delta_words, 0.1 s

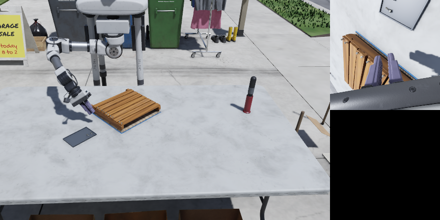R -388 882 1330, 56 81 -16, -81 58 8, 13. Base. Camera 1727, 1 54 84, 100 -2 0

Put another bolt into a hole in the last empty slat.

R left 1 down 2 near 17 tipaway 9 cw 18 tipright 3 B500500500
